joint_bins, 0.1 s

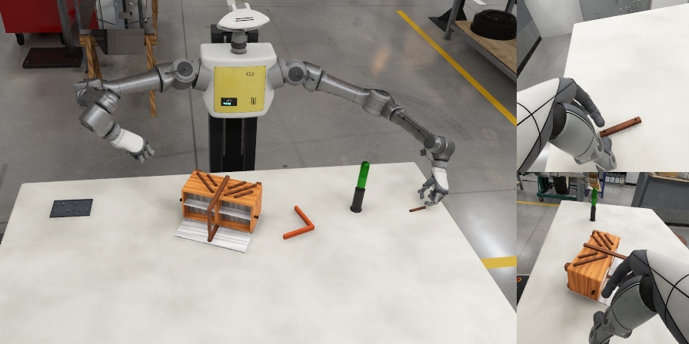R joints 52 80 -27 95 128 -98 -23, 524 -398 294, -41 7 -91, 38 92 -10, 12, tips 16 31 122, 18 71 124, 7 47 80, -11 43 71. L joints 18 72 -12 60 101 -60 -8, 563 712 29, -2 -42 -91, -97 -20 11, 8, tips 17 -34 122, 18 -68 123, 7 -47 79, -11 -44 70. Torso joints 652. Base. Camera 2007 -248 1333, -78 15 -60, 15 99 5

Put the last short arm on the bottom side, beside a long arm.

128 128 128 128 128 128 128 28 128 128 128 128 128 128 128 128 128 128 128 128 126 129 122 135 128 138 136 0 128 128 128 128 128 128 128 128 127 128 128 127 128 128 128 128
